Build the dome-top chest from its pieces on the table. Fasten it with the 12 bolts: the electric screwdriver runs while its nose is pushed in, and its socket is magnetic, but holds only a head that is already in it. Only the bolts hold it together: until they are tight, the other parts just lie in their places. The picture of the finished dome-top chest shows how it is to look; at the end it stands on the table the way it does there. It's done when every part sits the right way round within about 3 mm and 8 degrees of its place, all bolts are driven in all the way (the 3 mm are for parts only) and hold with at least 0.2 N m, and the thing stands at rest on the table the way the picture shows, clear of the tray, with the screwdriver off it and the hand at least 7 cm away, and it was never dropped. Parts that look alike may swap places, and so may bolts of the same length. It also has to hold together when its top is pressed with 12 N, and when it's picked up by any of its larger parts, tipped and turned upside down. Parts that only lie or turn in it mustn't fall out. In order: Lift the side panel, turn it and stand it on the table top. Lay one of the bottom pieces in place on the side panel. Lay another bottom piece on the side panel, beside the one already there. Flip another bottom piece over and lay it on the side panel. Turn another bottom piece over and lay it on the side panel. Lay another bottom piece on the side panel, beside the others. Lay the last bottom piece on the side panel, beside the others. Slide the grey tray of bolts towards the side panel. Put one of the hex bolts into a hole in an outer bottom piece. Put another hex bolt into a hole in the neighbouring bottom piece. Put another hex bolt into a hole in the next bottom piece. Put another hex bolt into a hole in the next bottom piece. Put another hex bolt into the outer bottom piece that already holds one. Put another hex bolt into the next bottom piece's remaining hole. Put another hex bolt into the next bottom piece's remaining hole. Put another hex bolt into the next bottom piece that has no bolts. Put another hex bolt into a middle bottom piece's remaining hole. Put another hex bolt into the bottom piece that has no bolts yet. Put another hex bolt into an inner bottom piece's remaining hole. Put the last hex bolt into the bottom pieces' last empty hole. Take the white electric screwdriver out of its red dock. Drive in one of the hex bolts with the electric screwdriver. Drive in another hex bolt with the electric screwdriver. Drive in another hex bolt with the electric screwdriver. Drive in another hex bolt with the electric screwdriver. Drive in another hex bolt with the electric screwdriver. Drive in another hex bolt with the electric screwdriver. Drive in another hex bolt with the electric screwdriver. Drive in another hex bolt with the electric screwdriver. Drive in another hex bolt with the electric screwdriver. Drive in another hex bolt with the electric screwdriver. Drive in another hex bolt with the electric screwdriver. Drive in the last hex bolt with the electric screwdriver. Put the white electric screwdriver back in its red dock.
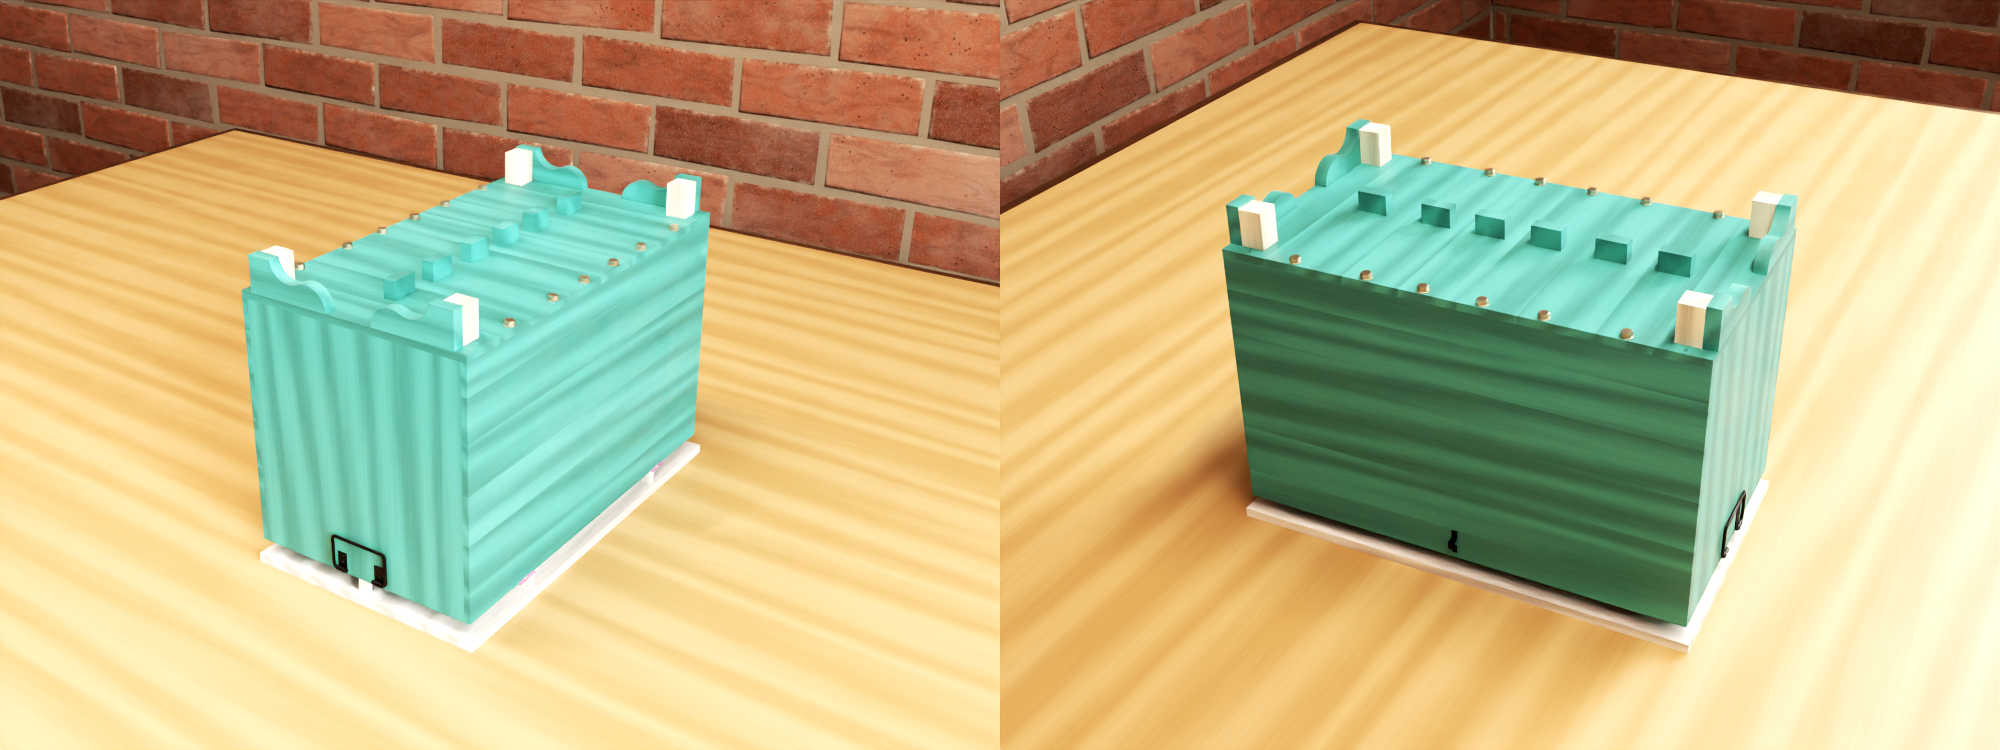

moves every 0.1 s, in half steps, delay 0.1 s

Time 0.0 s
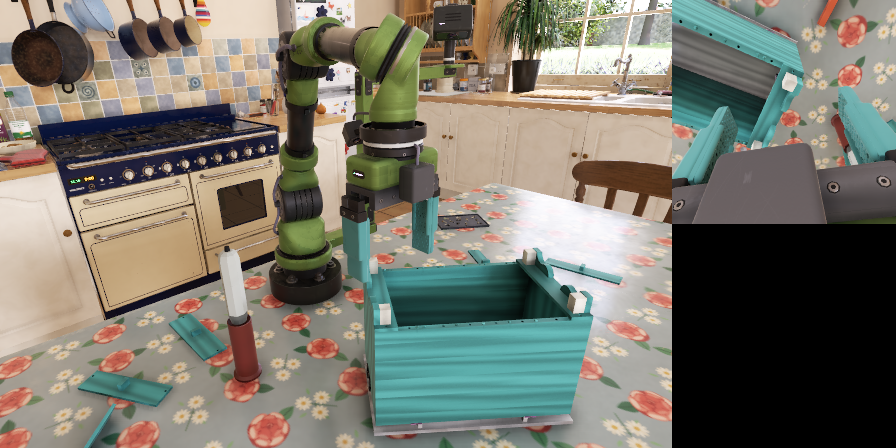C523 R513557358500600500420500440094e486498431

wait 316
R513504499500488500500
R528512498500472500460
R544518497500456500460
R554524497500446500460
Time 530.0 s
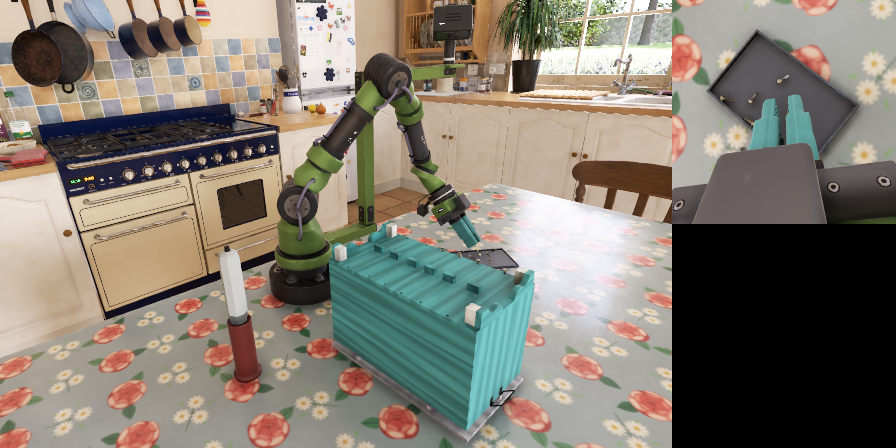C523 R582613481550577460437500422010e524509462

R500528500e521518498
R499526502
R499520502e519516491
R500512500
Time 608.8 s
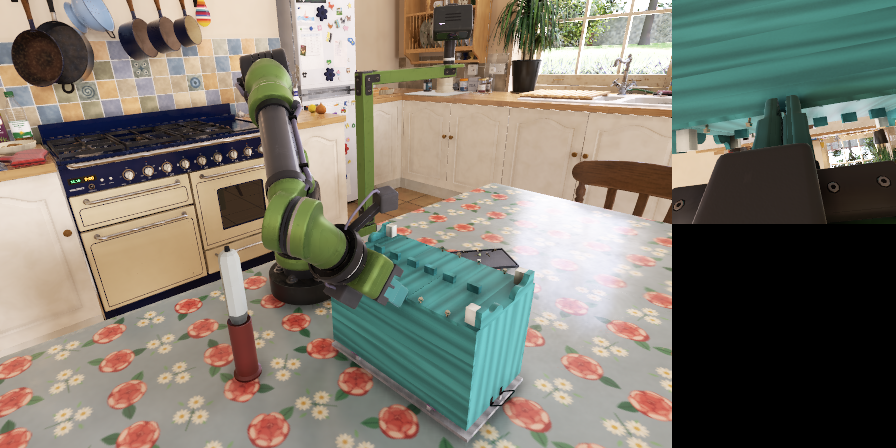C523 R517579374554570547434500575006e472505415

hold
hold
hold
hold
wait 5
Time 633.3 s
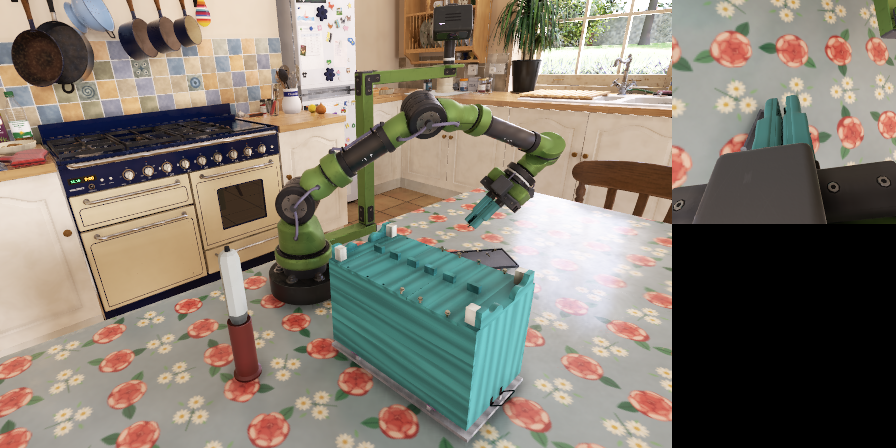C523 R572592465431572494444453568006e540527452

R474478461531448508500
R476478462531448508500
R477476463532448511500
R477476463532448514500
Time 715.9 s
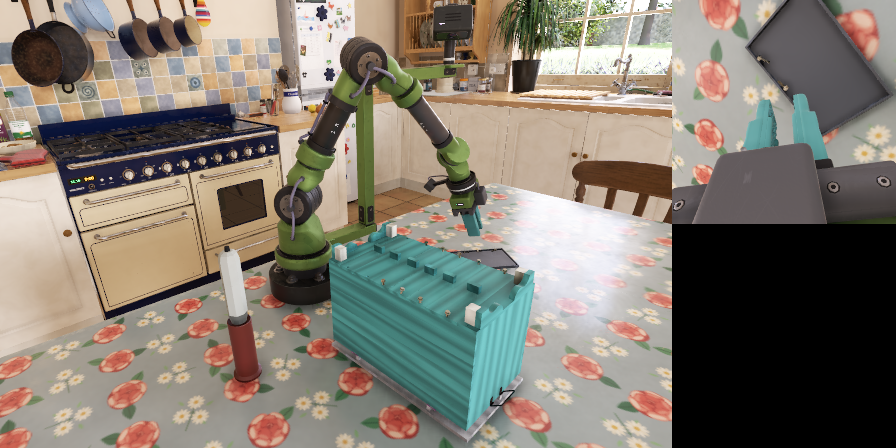C523 R583606486533594512449528418019e512501452

R492492501506560526500
R492496501504560525500
R492504501502560524500
R493516502502558524500e532520506
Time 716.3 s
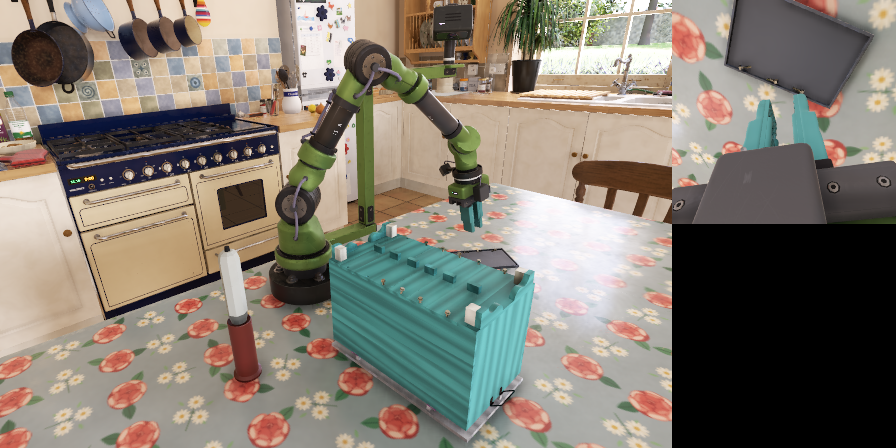C523 R581604486517598504415517450019e514503456

R494528501502550521500
R494538498498536516500
R494532501497520510500
R497516500499508504500
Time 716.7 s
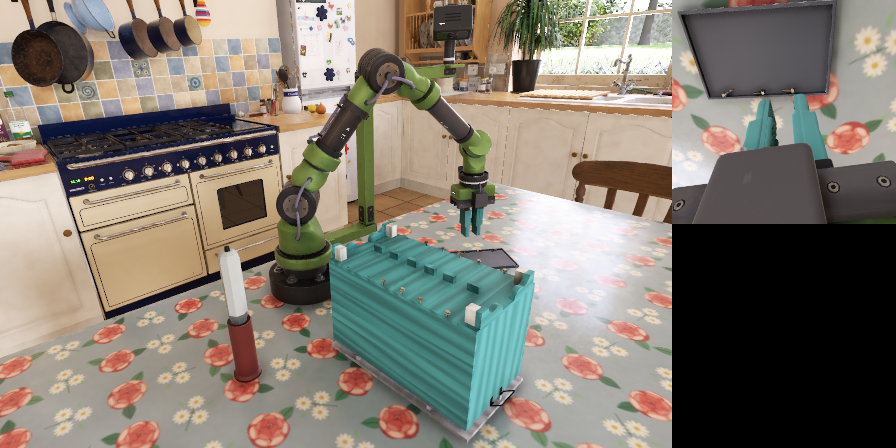C523 R580610486502600501401502485019e521507458

hold
hold
R502500501
hold
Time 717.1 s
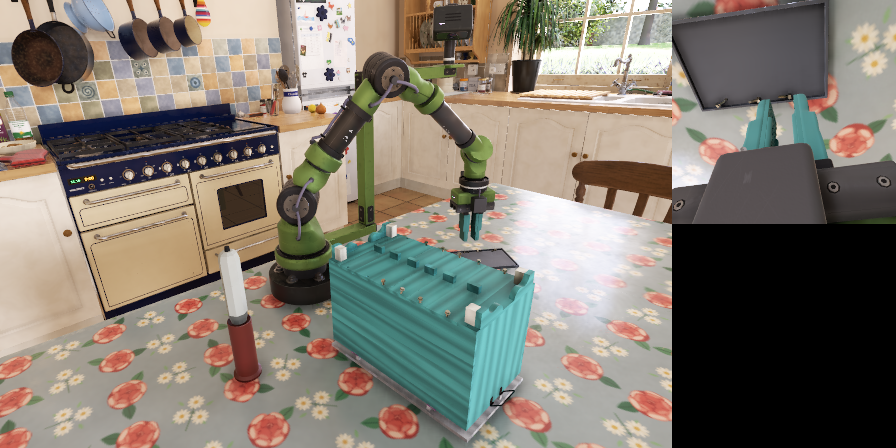C523 R579612486500600500401500488019e523508459

R500500500
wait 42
R500510500
R503526500
R503540500
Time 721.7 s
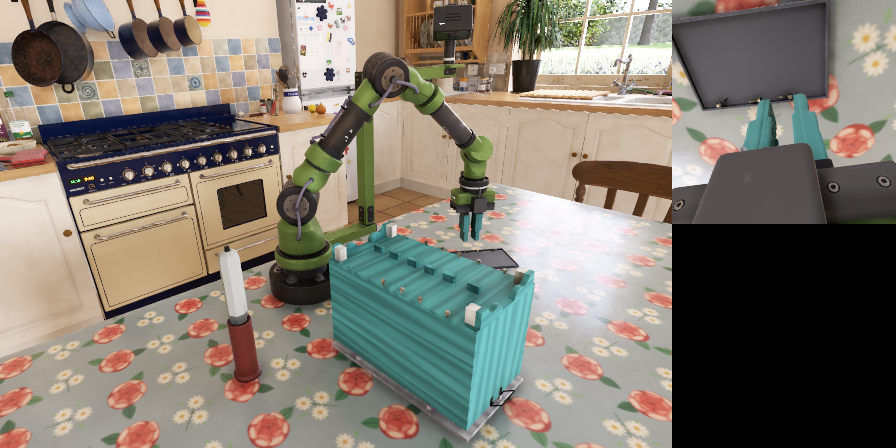C523 R580613486501600500401501488019e523509459

R500542500500502500500
R498534499
R498520499
R500512500
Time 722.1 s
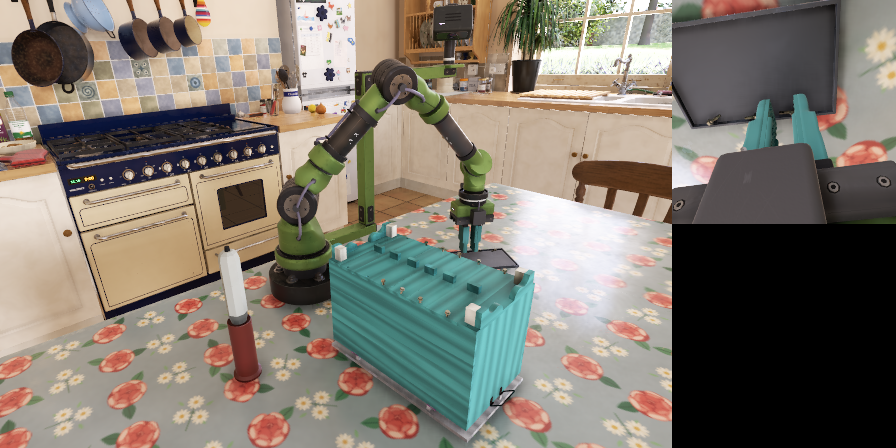C523 R580621486500600500401500489019e527512459

R500508500
hold
R498504499
R498504499500500500492
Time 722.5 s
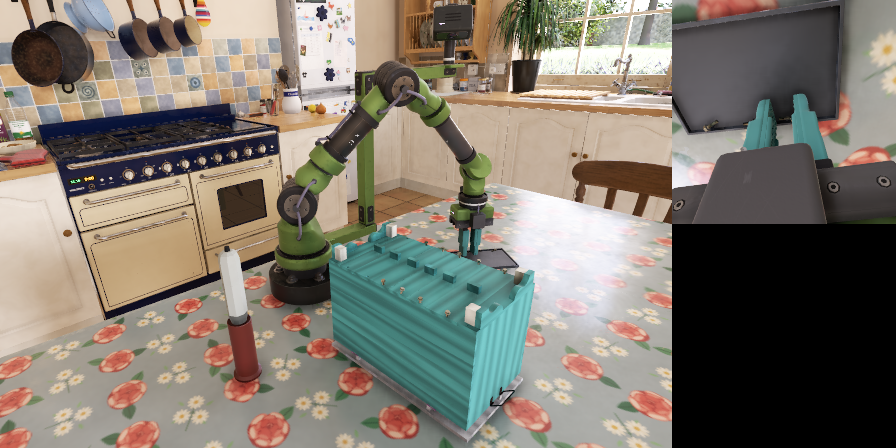C523 R580622486501600501401501489019e528513460

hold
hold
hold
hold
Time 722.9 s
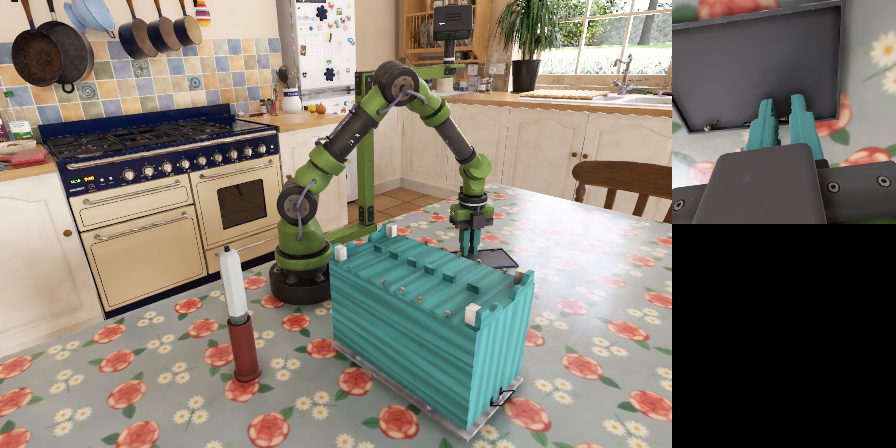C523 R580623486501600501401501489011e528513459

hold
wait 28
R500496497500488500500
R501486496500470500500
R501484491500454500500
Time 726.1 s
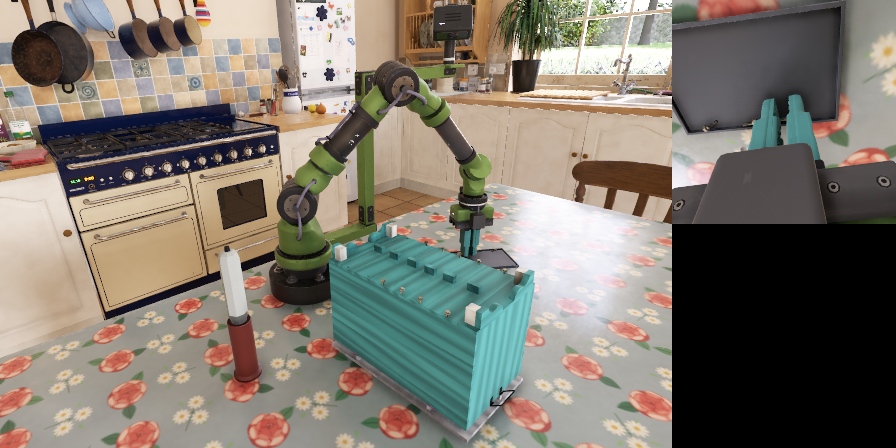C523 R580622486501600501401501486011e528513459

R503492485499442502500
R503506485499444502500
R503516492500458500500
R502516497500476500500
